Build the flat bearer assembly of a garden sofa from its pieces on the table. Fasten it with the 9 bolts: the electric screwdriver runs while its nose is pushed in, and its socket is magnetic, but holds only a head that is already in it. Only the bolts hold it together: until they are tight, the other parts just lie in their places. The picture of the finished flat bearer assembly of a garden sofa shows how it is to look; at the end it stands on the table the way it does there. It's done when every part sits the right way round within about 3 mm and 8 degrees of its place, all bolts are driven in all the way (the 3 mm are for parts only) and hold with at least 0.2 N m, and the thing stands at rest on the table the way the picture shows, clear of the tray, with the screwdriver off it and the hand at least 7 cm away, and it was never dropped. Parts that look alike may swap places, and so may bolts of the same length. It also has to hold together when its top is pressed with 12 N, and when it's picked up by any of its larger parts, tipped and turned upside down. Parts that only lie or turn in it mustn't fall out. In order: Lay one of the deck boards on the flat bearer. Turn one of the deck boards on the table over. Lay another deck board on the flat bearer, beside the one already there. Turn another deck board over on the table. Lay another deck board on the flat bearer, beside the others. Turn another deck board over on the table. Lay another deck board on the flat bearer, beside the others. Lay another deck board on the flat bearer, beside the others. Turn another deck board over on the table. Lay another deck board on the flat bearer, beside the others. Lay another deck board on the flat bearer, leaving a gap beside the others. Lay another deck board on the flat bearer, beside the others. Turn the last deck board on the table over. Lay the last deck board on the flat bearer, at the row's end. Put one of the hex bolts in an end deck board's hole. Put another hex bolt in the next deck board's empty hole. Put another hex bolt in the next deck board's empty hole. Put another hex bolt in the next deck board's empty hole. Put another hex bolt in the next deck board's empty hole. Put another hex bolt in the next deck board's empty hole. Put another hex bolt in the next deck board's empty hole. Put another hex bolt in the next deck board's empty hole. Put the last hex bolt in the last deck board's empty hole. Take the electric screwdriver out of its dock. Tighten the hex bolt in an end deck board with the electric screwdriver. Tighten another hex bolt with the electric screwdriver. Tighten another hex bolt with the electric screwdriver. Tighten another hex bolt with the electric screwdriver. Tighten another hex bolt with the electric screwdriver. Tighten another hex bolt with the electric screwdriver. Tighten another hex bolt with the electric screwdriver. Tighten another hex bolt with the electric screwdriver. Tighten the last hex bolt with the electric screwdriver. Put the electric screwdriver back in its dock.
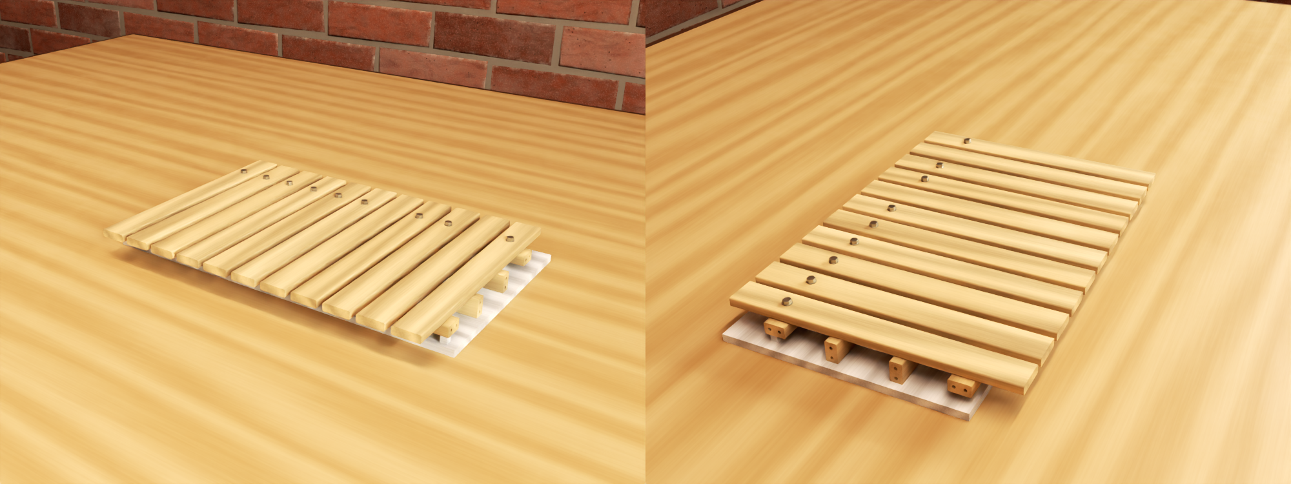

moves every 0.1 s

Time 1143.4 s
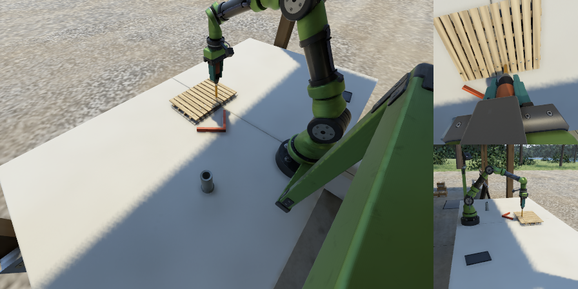C554 R504599421500600501569499573033e550518364

R499503500
R499503500
R500504500
R500505499
R500506499
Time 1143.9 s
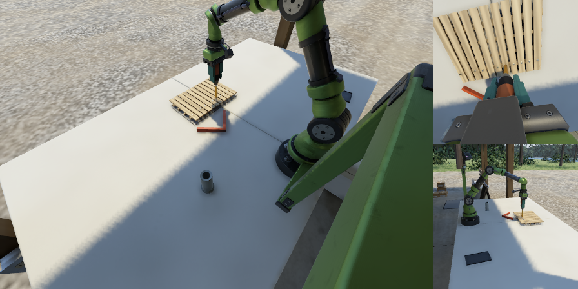C554 R503600422500600501569499573033e550518364

R500507499
R501507499
R500507498
hold
hold
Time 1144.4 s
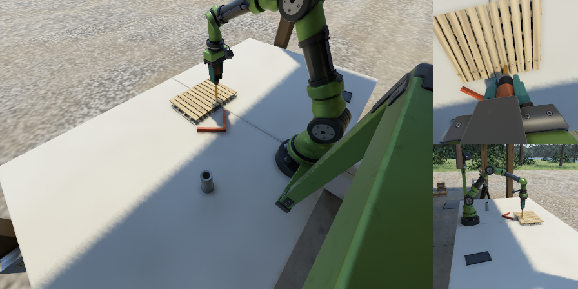C554 R504600422501600502569498572033e549518364

R499507499
R499508499
hold
hold
R500506500
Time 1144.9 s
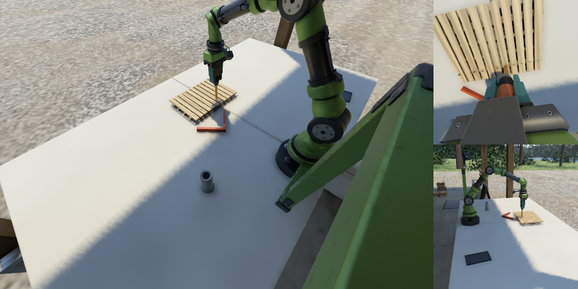C554 R503601421501600501569499573033e549518364

hold
hold
hold
R500506500
hold
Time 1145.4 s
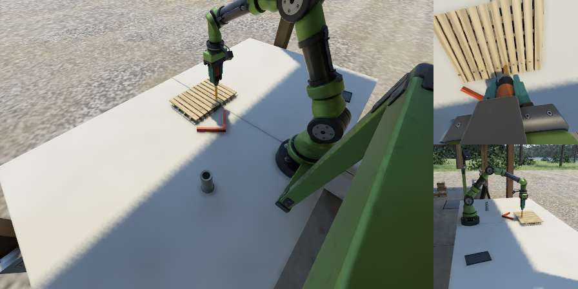C554 R503601421501600501569499573033e549518364

hold
hold
R500506499
hold
hold
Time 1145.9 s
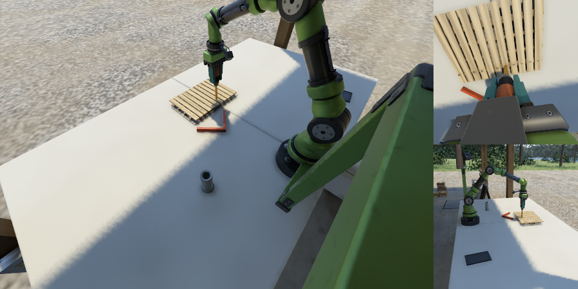C554 R503601421501600501569499573033e549518364

hold
R500506500
hold
hold
R500506499
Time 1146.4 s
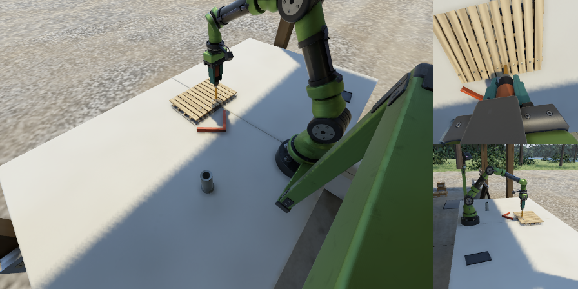C554 R503602421501600501569499573033e549518364

hold
R500506499
hold
R500506500
hold
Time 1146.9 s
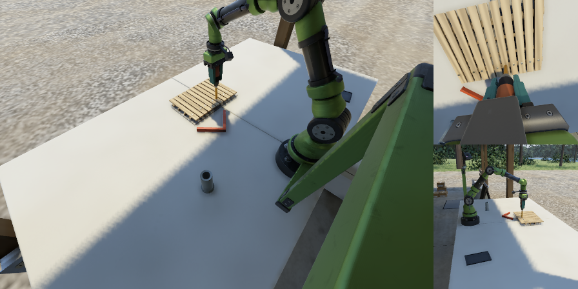C554 R503602421501600501569499573033e549518364

R500507500
hold
hold
R500507500
hold
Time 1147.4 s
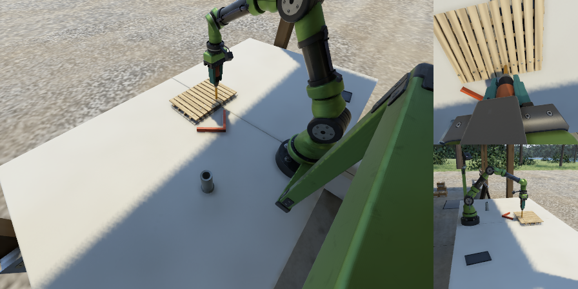C554 R503602421501600501569499573033e549518364

hold
R501507499
hold
hold
R500507500
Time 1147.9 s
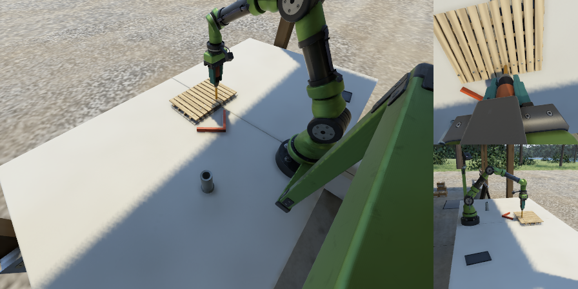C554 R504602421500600501569499573033e549518364

hold
R500507499
hold
hold
R500507500
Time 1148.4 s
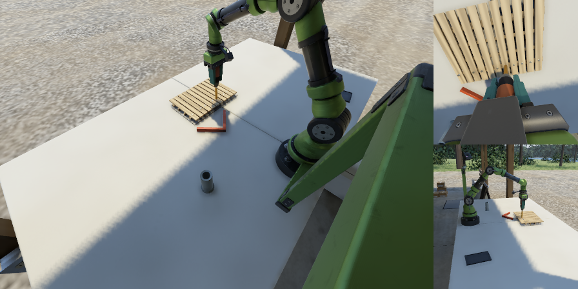C554 R503602421500600501569499573033e549518364

hold
hold
hold
hold
hold
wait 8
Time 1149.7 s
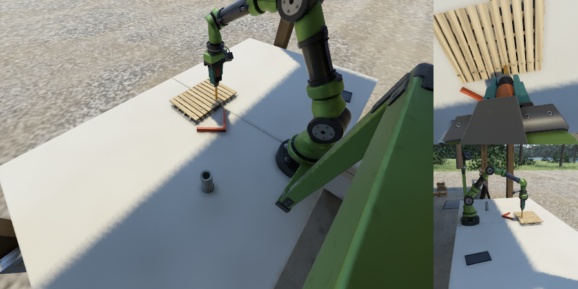C554 R503602421501600501569499573033e549519364

hold
hold
hold
hold
hold
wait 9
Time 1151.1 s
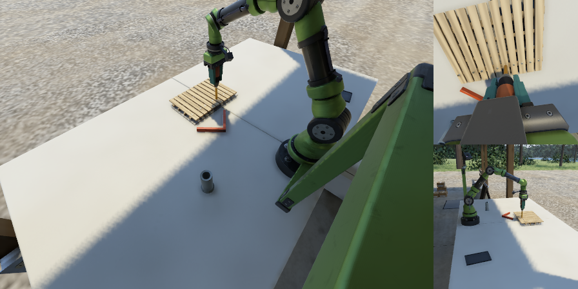C554 R503602421501600501569499573033e549519364

hold
hold
hold
hold
hold
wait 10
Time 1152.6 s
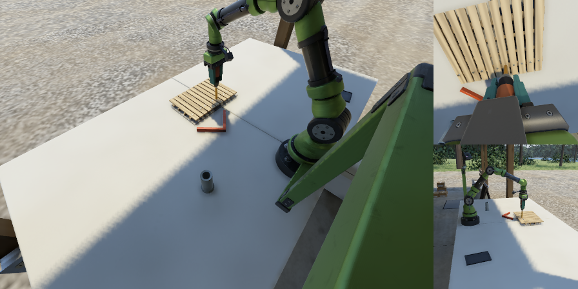C554 R503602421501600501569499573033e549519364

hold
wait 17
R500505499
R500504499
R499501499501500499500
R498499497502500497500
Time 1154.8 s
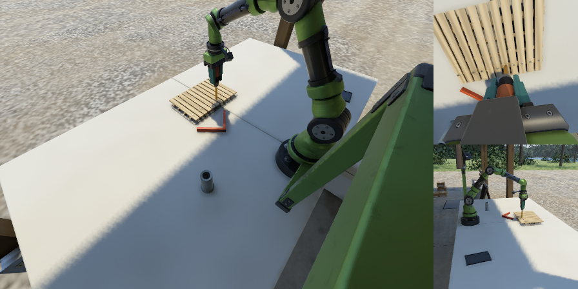C554 R503602421501600502569498573033e549518364

R496500494506500494500
R493502491510500491500
R490503489512501488500
R490503489512501488500
R490504490512500488500e478508481
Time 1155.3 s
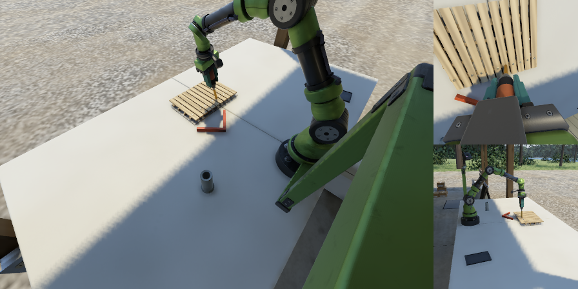C554 R499602417518596520567473570033e542519356

R490504490511500488500
R492502492509500491500
R495499494506500495500
R498495497
R500492499500500500500
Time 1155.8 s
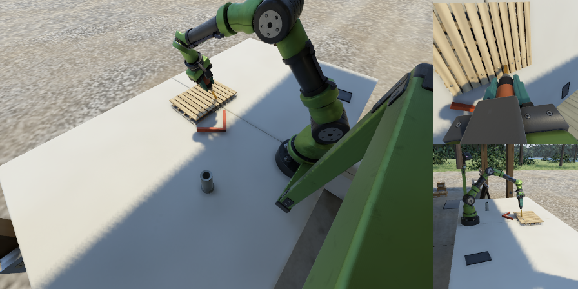C554 R496602413531589533562455564033e535523350

R501491502495500505500
R501492503491500509500
R503493504489500511500
R504493504488500512500
R505493504487500512500
